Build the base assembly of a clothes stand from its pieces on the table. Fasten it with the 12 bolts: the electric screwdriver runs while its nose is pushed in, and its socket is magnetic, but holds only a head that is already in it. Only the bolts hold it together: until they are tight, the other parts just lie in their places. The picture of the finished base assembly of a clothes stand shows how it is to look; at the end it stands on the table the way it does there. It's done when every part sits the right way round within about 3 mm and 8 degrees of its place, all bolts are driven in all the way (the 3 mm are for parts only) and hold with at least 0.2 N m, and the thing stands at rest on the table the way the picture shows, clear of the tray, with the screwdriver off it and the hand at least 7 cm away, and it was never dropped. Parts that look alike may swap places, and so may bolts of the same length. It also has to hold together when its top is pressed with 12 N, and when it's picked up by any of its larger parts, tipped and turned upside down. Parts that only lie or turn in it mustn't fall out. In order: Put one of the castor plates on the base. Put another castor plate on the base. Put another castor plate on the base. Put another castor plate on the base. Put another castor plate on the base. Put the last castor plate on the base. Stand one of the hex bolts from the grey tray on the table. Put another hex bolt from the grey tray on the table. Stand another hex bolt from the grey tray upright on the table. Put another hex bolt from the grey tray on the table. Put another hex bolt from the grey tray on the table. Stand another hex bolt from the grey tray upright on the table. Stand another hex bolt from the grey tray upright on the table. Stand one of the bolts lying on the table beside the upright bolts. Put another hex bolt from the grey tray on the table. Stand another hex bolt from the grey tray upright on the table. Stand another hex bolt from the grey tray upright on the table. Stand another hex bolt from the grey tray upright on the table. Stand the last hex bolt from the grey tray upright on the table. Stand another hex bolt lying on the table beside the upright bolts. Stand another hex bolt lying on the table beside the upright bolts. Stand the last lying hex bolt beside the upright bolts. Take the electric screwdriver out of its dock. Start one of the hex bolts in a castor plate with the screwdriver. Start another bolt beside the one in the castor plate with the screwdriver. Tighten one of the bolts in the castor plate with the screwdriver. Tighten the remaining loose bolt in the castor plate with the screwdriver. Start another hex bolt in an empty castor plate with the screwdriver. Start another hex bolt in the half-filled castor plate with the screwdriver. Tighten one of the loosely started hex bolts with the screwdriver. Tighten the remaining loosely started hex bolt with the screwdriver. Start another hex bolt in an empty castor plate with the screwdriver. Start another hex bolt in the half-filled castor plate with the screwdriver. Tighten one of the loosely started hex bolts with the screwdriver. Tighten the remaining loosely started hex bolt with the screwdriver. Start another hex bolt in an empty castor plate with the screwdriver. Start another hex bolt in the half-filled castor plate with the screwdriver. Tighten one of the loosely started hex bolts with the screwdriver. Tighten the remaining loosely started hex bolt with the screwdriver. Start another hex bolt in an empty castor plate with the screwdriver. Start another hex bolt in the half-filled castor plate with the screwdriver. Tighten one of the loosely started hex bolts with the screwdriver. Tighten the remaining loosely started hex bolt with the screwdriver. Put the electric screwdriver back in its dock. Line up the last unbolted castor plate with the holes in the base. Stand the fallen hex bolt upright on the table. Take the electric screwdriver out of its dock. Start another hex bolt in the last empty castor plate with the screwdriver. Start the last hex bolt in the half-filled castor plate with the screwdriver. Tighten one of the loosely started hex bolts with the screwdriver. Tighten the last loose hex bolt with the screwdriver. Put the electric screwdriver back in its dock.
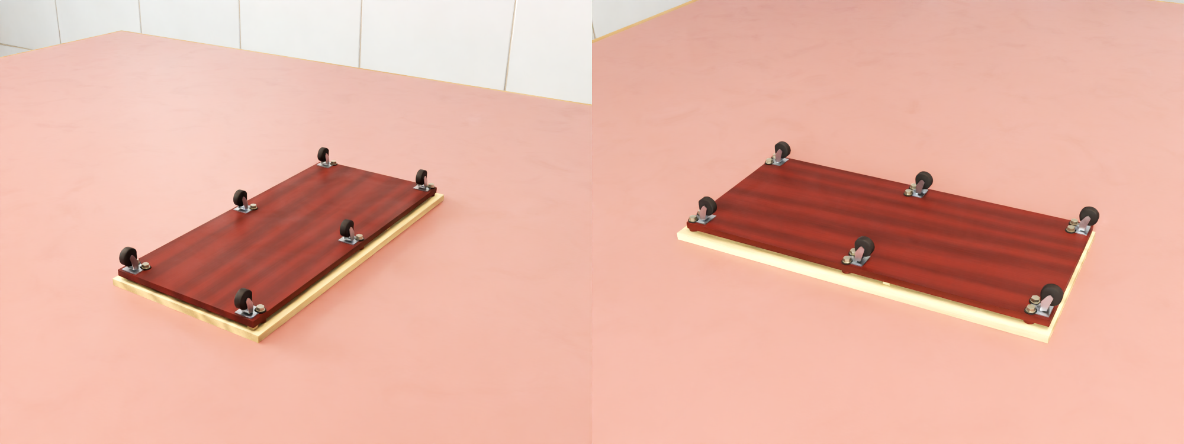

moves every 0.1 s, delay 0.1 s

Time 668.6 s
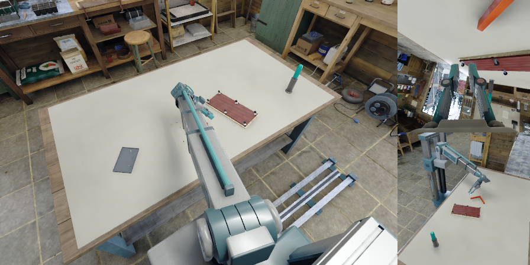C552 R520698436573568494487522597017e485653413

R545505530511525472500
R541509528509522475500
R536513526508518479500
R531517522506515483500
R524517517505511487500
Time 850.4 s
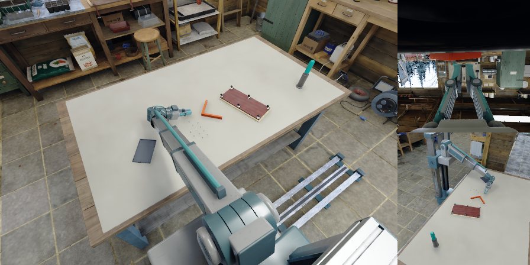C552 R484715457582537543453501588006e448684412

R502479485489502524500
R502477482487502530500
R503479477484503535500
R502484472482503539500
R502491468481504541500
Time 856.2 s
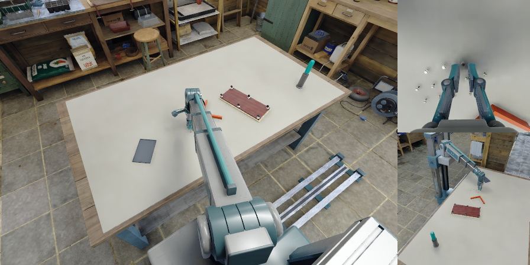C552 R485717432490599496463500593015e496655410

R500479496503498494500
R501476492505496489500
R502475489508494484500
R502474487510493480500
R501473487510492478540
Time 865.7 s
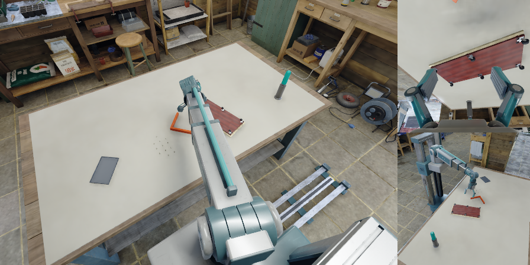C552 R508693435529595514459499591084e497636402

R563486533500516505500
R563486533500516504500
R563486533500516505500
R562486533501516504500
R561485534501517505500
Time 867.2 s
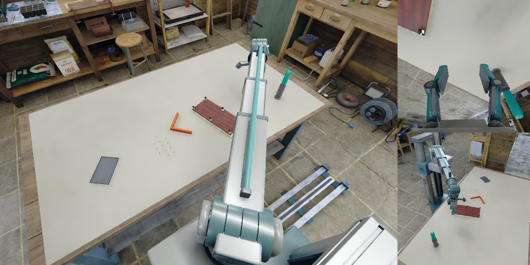C552 R581674473513599501527496596056e567619448

R562487532500516505500
R562488531501515505500
R562487531501515504500
R563486530501514504500
R561486530500513504500
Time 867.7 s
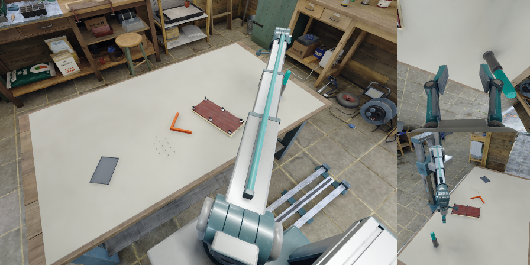C552 R605669486506600499548498588056e593614462

R559487529500512503500
R553489527500510503500
R546490523500509502500
R536494518500507502500
R527500513
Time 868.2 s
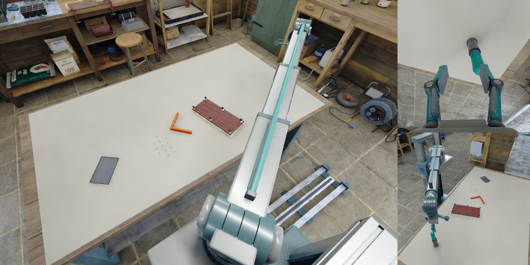C552 R627664497501600499561501579056e616609475

R516503508
R509504504501501500500
hold
hold
hold
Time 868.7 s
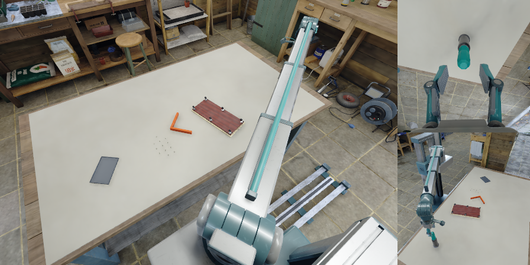C552 R634665500500600499564501577056e623609478

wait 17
R500501500
R500505499
R500512499
R500520498
R500527499
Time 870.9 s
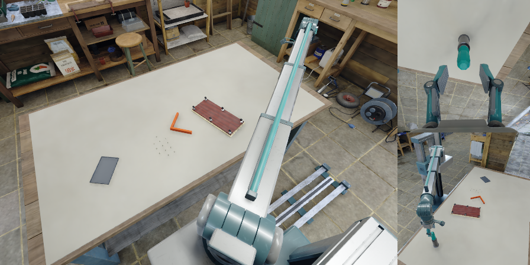C552 R634666500500600499564501577056e623610478

R500534499
R500539499
R501541499
R501539499
R501533500
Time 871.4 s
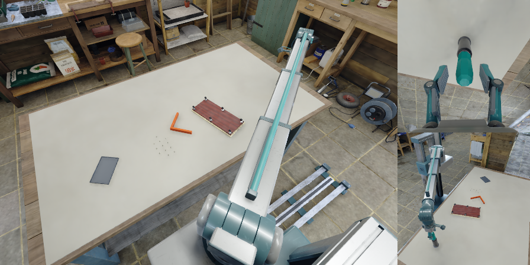C552 R634679500500600499564501577056e623622477

R500527500
R500520501
R499515500
hold
hold
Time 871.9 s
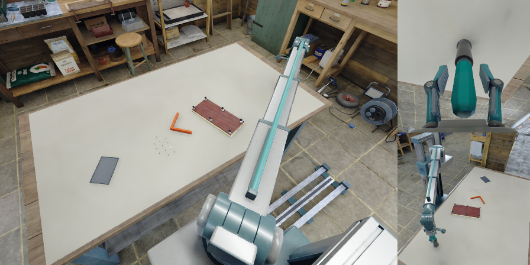C552 R634690500500600499564501577056e624631477

R500501500
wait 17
R501500500
hold
R501500499
R501500499
hold
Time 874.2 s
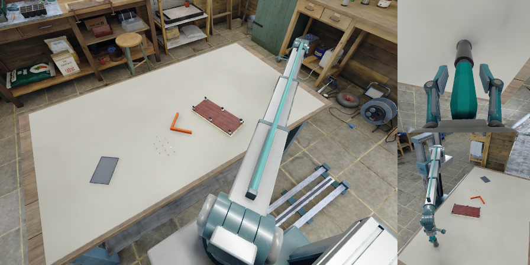C552 R635691500500600499564501577056e624632477

R500500500500500500460
R500500500500500500460
R500500500500500500460
hold
R500500500500500500460
R500500500500500500467
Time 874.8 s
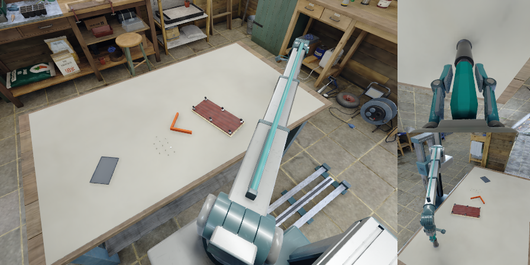C552 R635691500500600499564501577033e624632477

hold
hold
hold
hold
hold
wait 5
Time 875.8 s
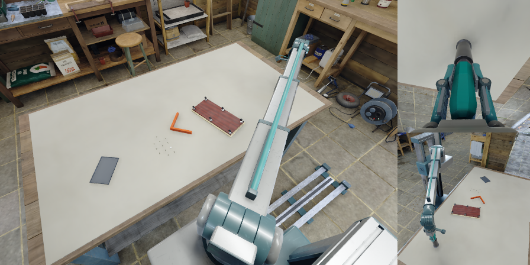C552 R635691500500600500564500577028e624632477

R500499500
R500496500
R500491500
R500484500
R500475499
R500465499
R499456498
R499449499
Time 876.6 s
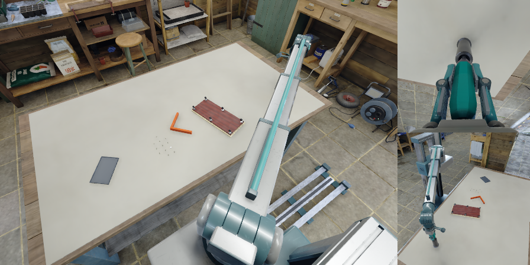C552 R635684499500600499564501577028e624627477

R499447499
R500450499
R500455499
R500463500
R500473501
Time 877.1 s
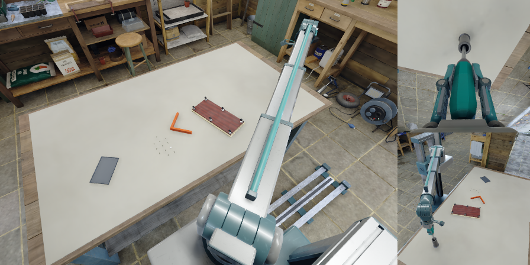C552 R635665499500600499564500577028e624609477

R500484501
R500492501
hold
hold
hold
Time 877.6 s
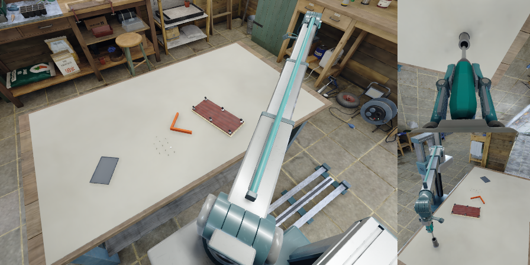C552 R635658499500600499564501577028e624603477

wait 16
R500497500
R500494500
R500493500
hold
hold
hold
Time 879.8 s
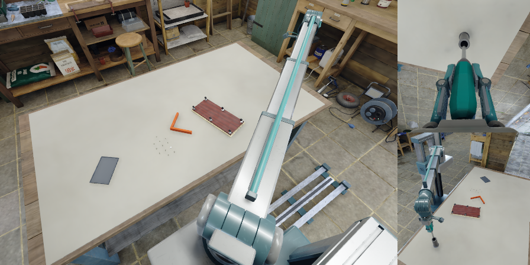C552 R635657499500600499564501577028e624602477

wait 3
B500503500
B500514500
B500529500
R498497498500500500500 B500540501
B501541501
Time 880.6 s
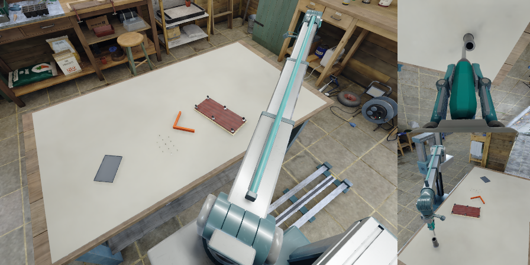C552 R634658495500600499565501576028e625603474

B501530500
R501501501
hold
hold
hold
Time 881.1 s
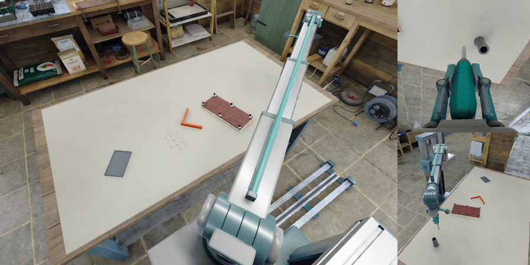C552 R636658500500600499564501577028e625603478

hold
hold
hold
hold
hold
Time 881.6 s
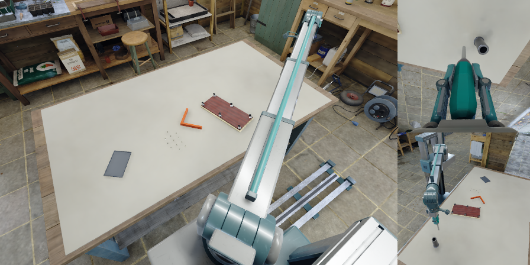C552 R635658500500600499564501577028e625603478

hold
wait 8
R494494497
R485488493
R472483487
R460483480
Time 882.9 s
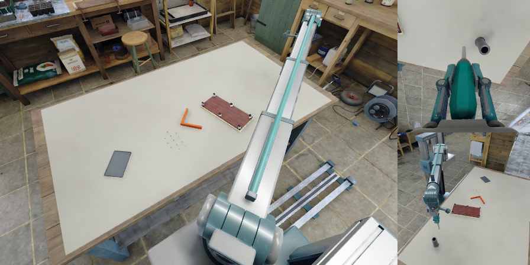C552 R633656499500600499564501577028e623602477

R449485476
R440488474
R435491473
R435494471
R434496470500501500500
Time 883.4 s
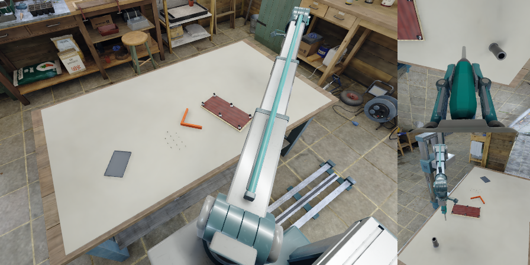C552 R612651490500600499564501577028e605597468

R434497470
R433497471
R434497472
R435498472
R435499472499501501500
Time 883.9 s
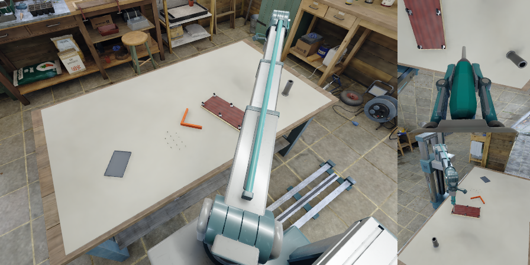C552 R586650478500600499565500576028e581596455

R435499471
R435499470
R435498470
R435498471
R434499472
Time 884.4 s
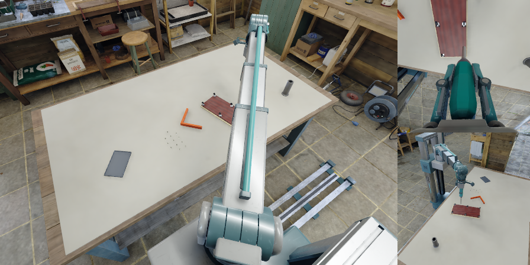C552 R561650467500600499565501576028e559597444

R434499472
R434500472500501500500
R435500471
R435501471
R434502471
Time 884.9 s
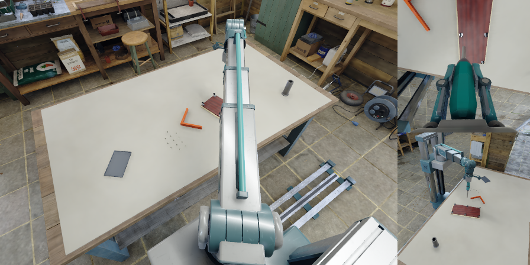C552 R535650456501600499566501575028e536597432

R434503471
R433504471
R434506471
R434507471499501501500
R434510470
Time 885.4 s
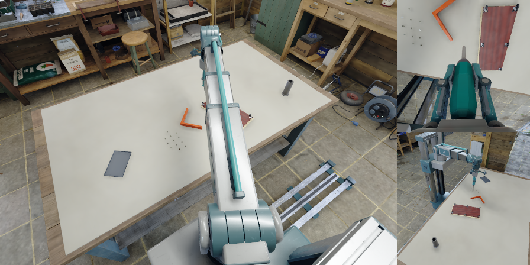C552 R509651444501600499566500575028e513598421

R434511470
R435514470
R436516471
R439523473
R443531474
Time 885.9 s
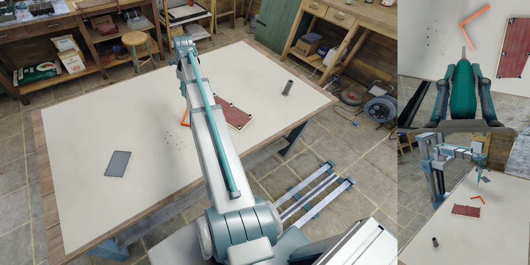C552 R484657433501600498567501574028e492603410

R454542479500501500500
R465552484
R476555489
R483553492
R489546494
